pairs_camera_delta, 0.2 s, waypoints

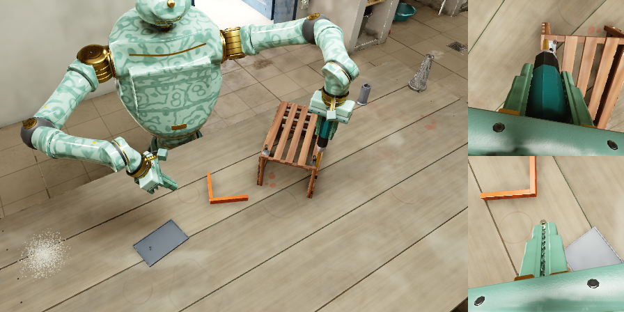R -183 87 1121, 56 44 70, 29 69 -66, 2. L 265 -68 1097, -1 69 72, -88 -35 32, 29. Base. Camera 1038, 1 -70 -72

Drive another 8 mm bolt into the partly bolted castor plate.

R: position x=+1 y=+1 z=+0 grip=-2 | L: position x=+9 y=-2 z=+2 rotation rx=-1.0 ry=-2.4 rz=+2.3 grip=-29 | base forward=+0 left=+0 turn_left=+0.0
